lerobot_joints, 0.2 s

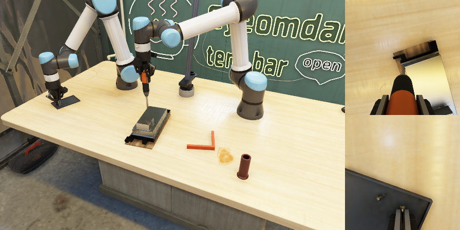R joints -45 13 129 142 90 46, 466 -637 28, 0 0 -100, 100 -3 0, 2. L joints 49 13 91 104 90 -141, 337 -99 236, -1 1 -100, 17 99 1, 35. Camera 1407 564 811, -76 -36 -54, -43 90 0
{"right_j1.pos": -45.1, "right_j2.pos": 13.3, "right_j3.pos": 128.5, "right_j4.pos": 141.9, "right_j5.pos": 89.8, "right_j6.pos": 46.3, "right_grip.pos": 2, "left_j1.pos": 48.8, "left_j2.pos": 13.1, "left_j3.pos": 91.5, "left_j4.pos": 103.9, "left_j5.pos": 90.1, "left_j6.pos": -141.0, "left_grip.pos": 41}

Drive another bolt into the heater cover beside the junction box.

{"right_j1.pos": -45.1, "right_j2.pos": 13.4, "right_j3.pos": 128.6, "right_j4.pos": 142.0, "right_j5.pos": 89.8, "right_j6.pos": 46.3, "right_grip.pos": 0, "left_j1.pos": 48.8, "left_j2.pos": 13.1, "left_j3.pos": 91.5, "left_j4.pos": 103.9, "left_j5.pos": 90.1, "left_j6.pos": -141.0, "left_grip.pos": 29}
